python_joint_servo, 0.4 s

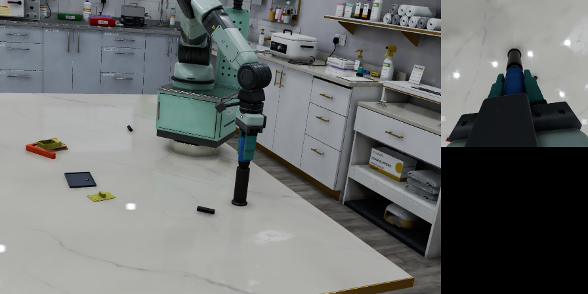R joints -17 55 38 90 -41 50 -58, 404 326 157, -1 0 -100, 78 63 -1, 37. Camera 1778 732 598, -90 -32 -29, -36 93 10
arm.servo_j([-0.295, 0.953, 0.666, 1.575, -0.715, 0.874, -1.015])
arm.gripper.move(0.037)

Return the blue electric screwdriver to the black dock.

arm.servo_j([-0.294, 0.949, 0.666, 1.576, -0.715, 0.873, -1.015])
arm.gripper.move(0.000)
